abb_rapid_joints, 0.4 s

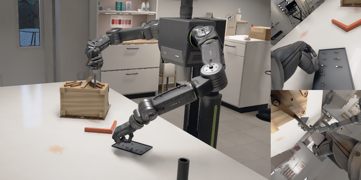R joints 65 61 -79 107 -32 30 8, 530 -104 278, 78 60 -16, -62 75 -22, 0, tips 13 40 102, 17 46 104, 4 30 99, -11 39 103, -23 39 90. L joints 51 56 -80 79 98 -29 -17, 534 275 25, -11 -20 -97, -88 47 0, 3, tips 15 -28 90, 15 -51 91, 6 -37 62, -9 -34 55, -18 -33 50. Torso joints 747. Base. Camera 1152 1484 622, -47 -84 -26, -88 48 4
T_ROB_R: MoveAbsJ [65.5,61.4,-79.0,107.3,-32.2,29.7,7.7], vmax, fine, tool0;
T_ROB_R: g_MoveTo 0.0;
T_ROB_R: Set_thumb [13.4,40.4,101.5];
T_ROB_R: Set_index [16.7,46.0,103.6];
T_ROB_R: Set_middle [4.5,29.7,98.9];
T_ROB_R: Set_ring [-10.5,39.1,102.6];
T_ROB_R: Set_little [-23.3,38.5,90.4];
T_ROB_L: MoveAbsJ [51.0,56.3,-79.8,79.1,97.8,-29.2,-16.9], vmax, fine, tool0;
T_ROB_L: g_MoveTo 3.3;
T_ROB_L: Set_thumb [14.5,-27.9,90.3];
T_ROB_L: Set_index [15.2,-51.1,91.3];
T_ROB_L: Set_middle [5.6,-36.6,61.9];
T_ROB_L: Set_ring [-8.6,-33.6,55.4];
T_ROB_L: Set_little [-18.1,-33.1,49.9];
Set_torso [747.4];
Set_base [0.0,0.0,0.0];

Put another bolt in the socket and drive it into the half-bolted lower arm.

T_ROB_R: MoveAbsJ [64.8,61.3,-78.6,107.1,-31.9,29.7,6.7], vmax, fine, tool0;
T_ROB_R: Set_thumb [18.3,55.9,94.3];
T_ROB_R: Set_index [16.8,28.2,94.0];
T_ROB_R: Set_middle [4.6,28.9,98.4];
T_ROB_R: Set_ring [-10.5,39.0,102.6];
T_ROB_R: Set_little [-23.3,37.7,90.6];
T_ROB_L: g_MoveTo 3.8;
T_ROB_L: Set_thumb [14.6,-28.0,90.3];
T_ROB_L: Set_index [15.2,-50.9,91.3];
T_ROB_L: Set_middle [5.6,-36.8,61.8];
T_ROB_L: Set_ring [-8.7,-33.5,55.3];
T_ROB_L: Set_little [-17.7,-33.4,49.2];
Set_base [0.0,-0.2,0.0];
